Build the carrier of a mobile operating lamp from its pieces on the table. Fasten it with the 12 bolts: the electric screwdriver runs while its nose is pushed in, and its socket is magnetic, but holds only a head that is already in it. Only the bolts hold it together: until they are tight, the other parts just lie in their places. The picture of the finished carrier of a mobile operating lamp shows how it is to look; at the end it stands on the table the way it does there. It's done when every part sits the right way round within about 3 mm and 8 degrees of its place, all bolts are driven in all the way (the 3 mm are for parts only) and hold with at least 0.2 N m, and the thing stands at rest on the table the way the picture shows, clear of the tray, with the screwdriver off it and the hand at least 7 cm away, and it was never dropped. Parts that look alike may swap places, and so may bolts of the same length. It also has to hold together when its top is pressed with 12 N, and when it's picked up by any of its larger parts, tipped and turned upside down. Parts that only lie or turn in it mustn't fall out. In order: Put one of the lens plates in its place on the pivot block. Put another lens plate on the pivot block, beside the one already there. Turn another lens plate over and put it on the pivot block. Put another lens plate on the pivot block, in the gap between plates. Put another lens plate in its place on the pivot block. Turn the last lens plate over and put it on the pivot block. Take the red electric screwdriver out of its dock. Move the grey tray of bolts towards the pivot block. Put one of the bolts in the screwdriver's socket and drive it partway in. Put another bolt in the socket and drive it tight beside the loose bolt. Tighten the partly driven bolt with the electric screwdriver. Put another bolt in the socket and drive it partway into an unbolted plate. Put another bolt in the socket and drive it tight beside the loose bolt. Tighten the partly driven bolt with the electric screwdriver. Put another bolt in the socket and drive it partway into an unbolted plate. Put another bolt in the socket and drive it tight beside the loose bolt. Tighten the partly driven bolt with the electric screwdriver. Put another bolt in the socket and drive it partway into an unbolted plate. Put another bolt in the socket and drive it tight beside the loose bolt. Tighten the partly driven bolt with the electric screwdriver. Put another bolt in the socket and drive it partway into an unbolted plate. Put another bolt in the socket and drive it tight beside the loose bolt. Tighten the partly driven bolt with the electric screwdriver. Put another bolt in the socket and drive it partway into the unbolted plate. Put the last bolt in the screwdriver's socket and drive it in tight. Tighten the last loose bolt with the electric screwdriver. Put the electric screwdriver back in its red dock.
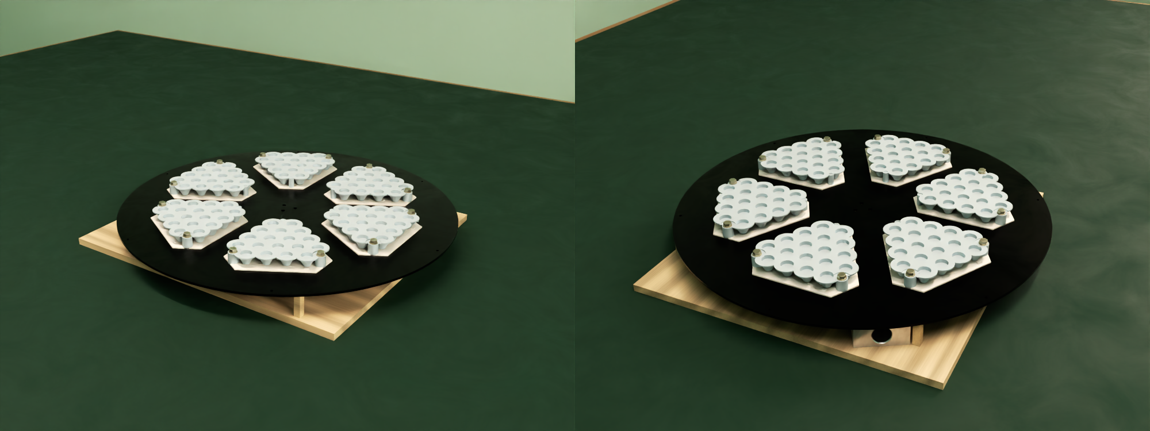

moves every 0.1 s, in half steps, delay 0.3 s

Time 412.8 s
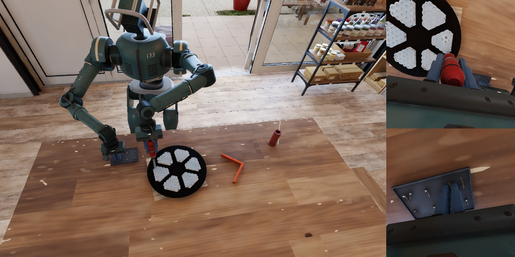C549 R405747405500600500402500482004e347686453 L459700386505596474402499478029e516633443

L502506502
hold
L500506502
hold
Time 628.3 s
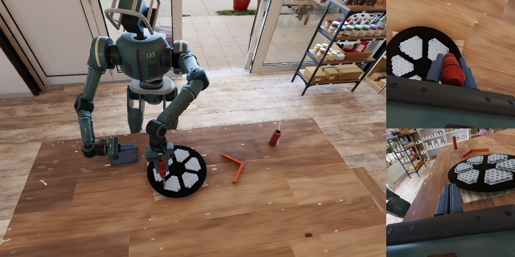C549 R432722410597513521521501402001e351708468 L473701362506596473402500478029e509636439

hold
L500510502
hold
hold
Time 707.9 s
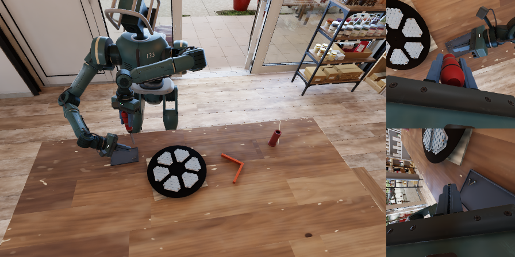C549 R424728410583554517469569434001e338694463 L430678408490597476407500538029e505616447

R515488501451480461500
R515488501454484465500
R515490501457488468500
R515492501461490471500
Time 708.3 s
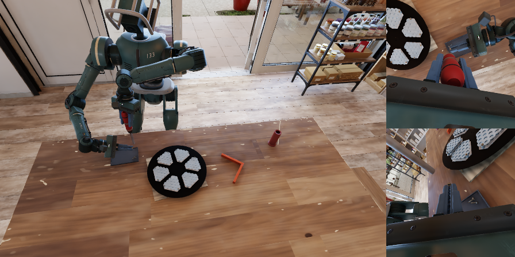C549 R428726409591536519499548412001e343701466 L430678408490597476407500538029e505616447

R509494502473492479500
R504494501485496487500
hold
R500500500498500498500
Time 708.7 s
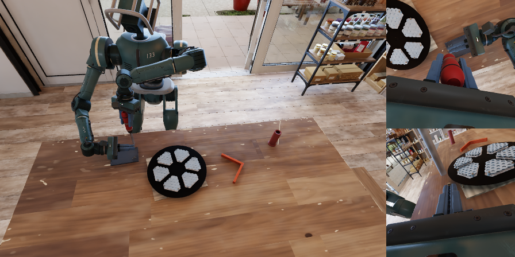C549 R431723410596517520519509402001e349706468 L430678408490597476407500538029e505616447

hold
hold
hold
hold
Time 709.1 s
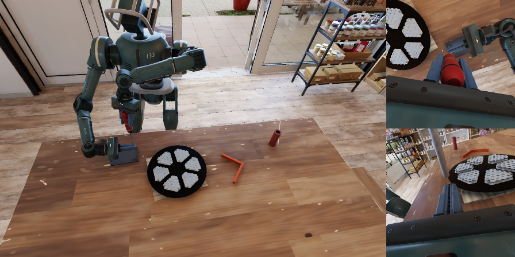C549 R432722410597513521521500402001e350707468 L430678408490597476407500538029e505616447

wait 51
L500504500
L500512500
L500516500
R500498500 L500514500
L500510502
L500508502
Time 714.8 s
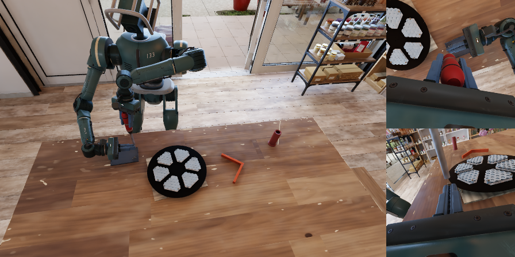C549 R432722410597513521521500402001e350707468 L430679408490597476407500538029e505616446

L502504500500482500500
L504500499500454500500e479482506
L504500499500440500500
L504498501500436500500
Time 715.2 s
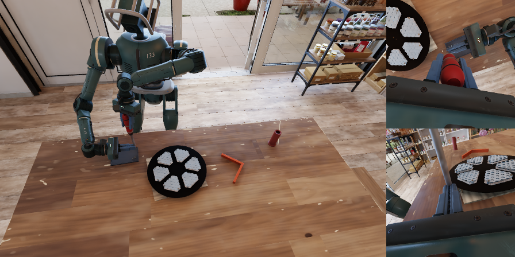C549 R432722410597513521521500402001e350707468 L430682408490597476407500538029e505617446

L506500501500436500500
L506500501500436500500e466482505
L505500503500436500500
L503502504500436500500
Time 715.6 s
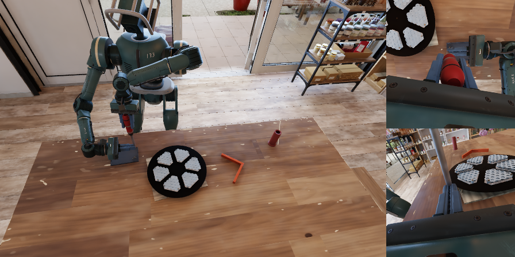C549 R432722410597513521521500402001e350707468 L431682407501597474400500498029e500614447

L503502504500436500500
L503502504500438500500
L502502502500456500500
L502502502500482500500
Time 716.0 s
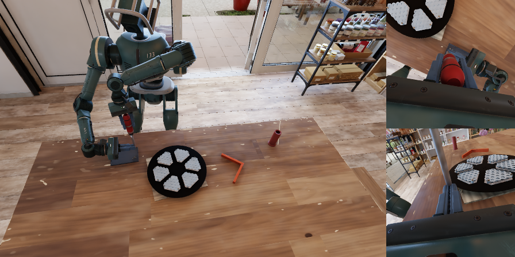C549 R432722410597513521521500402001e350707468 L432682408511597476410500457029e493611448

hold
L500500500
hold
hold
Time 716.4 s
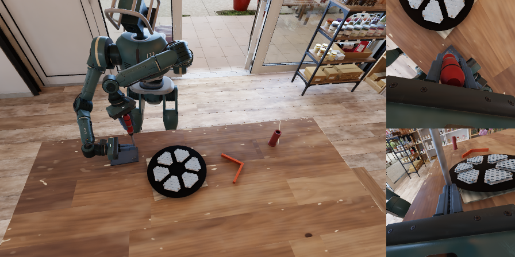C549 R432722410597513521521501402001e350707468 L432682408519597482433500426029e489611448

hold
hold
hold
hold
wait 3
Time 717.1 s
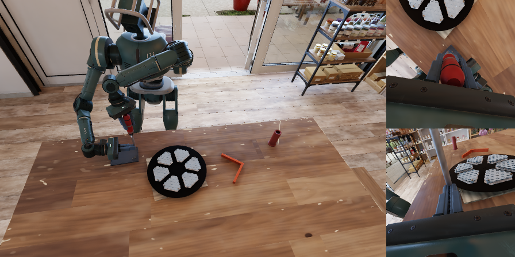C549 R432722410597513521521500402001e350707468 L432682408519597482432500426029e488611448

hold
R500498500500500500514
R500498500500500500506
hold
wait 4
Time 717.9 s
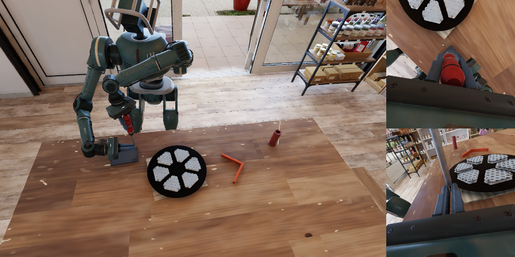C549 R432722410597514521521500402005e350707468 L432682408519596482432500426029e488611448

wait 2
L500500500
L500498500
R496498499 L498494500
R491498498502500500505 L498488500
R487502497506502507500 L504480499
R485506499513504514500 L512476498500502500500
R489510498523506524500 L527480492500506500500e524488509
R494512499532510534500 L546486484500510500500
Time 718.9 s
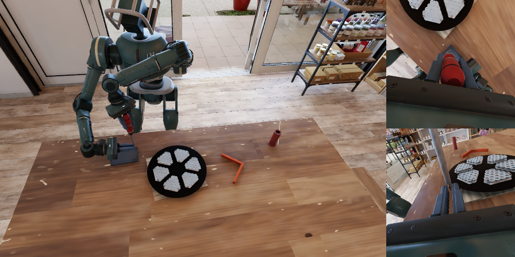C549 R430722409597514521521502402010e350706467 L432681408519597482432500427029e488611448

R496512499535514542500 L565496478500512502500
R498514502538516543500 L577504478500516502500
R500514500538520545500 L588510480502518500500
R500516500538526547500 L594512480502518500500e579508516
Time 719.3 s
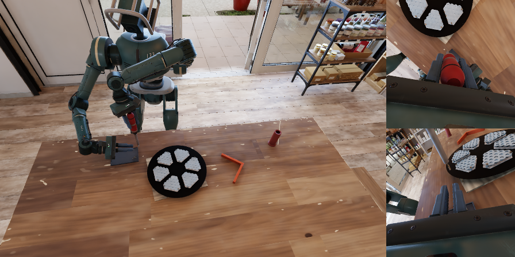C549 R428724409594530519512524404010e345703467 L440677405518597481428500430029e494609449

R498514500538530547500 L594512480500518500500
R498514500536532546500 L590508481500518500500
R498514498534536546500 L592510479500518500500
R498514500532540544500 L596514478500520500500
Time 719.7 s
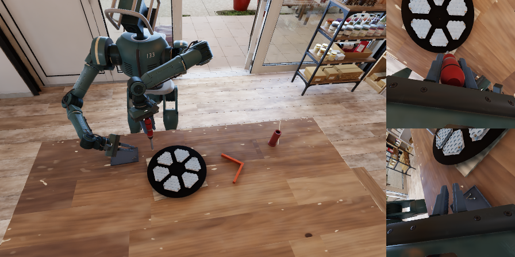C549 R428727409584552517488548413010e341696463 L457680401515597480421500439029e511611451

R496512503528542545500 L594516478500520500500e563522526
R496512503525544544500 L586514480500518498500
R496512501521548543500 L583512478500518498500
R494512499519550543500 L585512478500518500500
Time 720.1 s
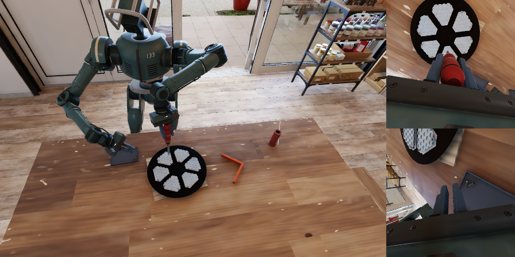C549 R428731409564576513444558440010e341689458 L480683395511597478412500453029e528616456

R494510499517550541500 L587510478498518500500
R494510499513552540500 L582508481498518500500
R494510501508552539500 L572512485500516498500
R494508501503550536500 L561520489500512498500e528532515
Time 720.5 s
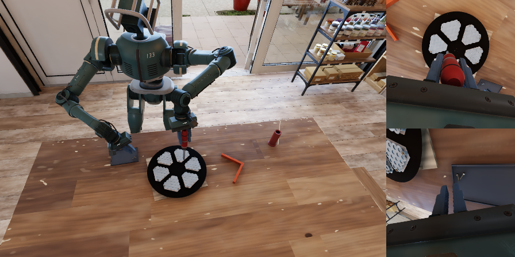C549 R426733409544590509415544470010e344682452 L496686391509597476406500465029e539621461

R496512499501548533500 L543526493500508500500
R496516499500544529490 L523526495
R496522501499532523500 L508520498500502500500
R498526500499520515500 L500514500
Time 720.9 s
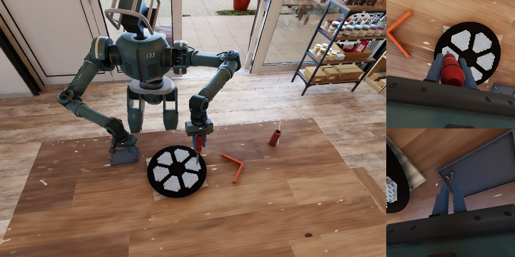C549 R425736409518598503402518509010e351678447 L512689387506597475403500476029e547628465

R498522500499512506500 L498508500
R498516502
R500510502500500500500
hold
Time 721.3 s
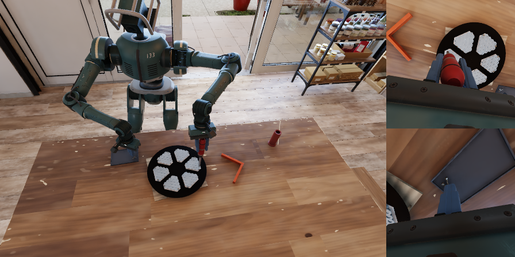C549 R424741409501600501406500534000e358678445 L515695386505597475402500478029e548631465

R500500500
hold
hold
R500500500
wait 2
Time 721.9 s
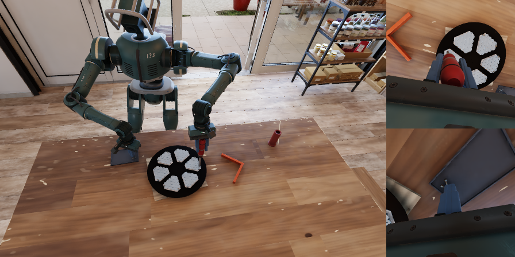C549 R424743410500600501406500535000e358679445 L515695386506597475402500478029e548631465

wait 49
R500506500
R502512500
R504514501
R502510502
R500508500
hold
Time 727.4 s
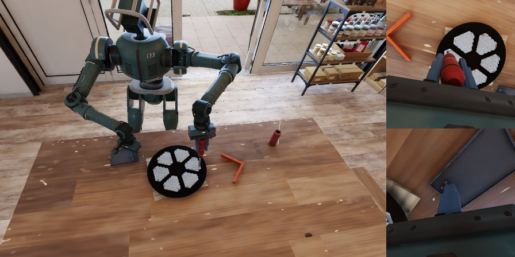C549 R424744410500600501406500535000e359679446 L515695386506597475402500478029e548631465

R498502500
R494502499
R489504498
R485504497
